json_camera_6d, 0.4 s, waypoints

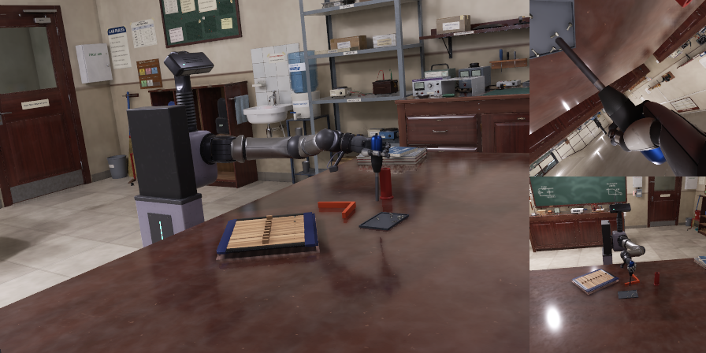R 360 -66 1688, 45 23 -86, 89 -3 46, 0, tips 13 41 102, 18 48 103, 3 36 103, -10 44 101. Base. Camera 526, -11 -97 -20
{"arm": {"position": [0.360, -0.066, 1.688], "rotation": [-0.081, 0.972, 0.219, 0.889, -0.029, 0.458], "gripper": 0.000, "thumb": [0.013, 0.041, 0.102], "index": [0.018, 0.048, 0.103], "middle": [0.003, 0.036, 0.103], "ring": [-0.010, 0.044, 0.101]}, "base": [0.000, 0.000, 0.000]}

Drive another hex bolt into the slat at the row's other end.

{"arm": {"position": [0.344, -0.021, 1.683], "rotation": [-0.010, 0.957, 0.291, 0.925, -0.101, 0.365], "gripper": 0.000, "thumb": [0.013, 0.049, 0.099], "index": [0.017, 0.040, 0.100], "middle": [0.003, 0.035, 0.103], "ring": [-0.010, 0.043, 0.101]}, "base": [0.000, 0.000, 0.000]}
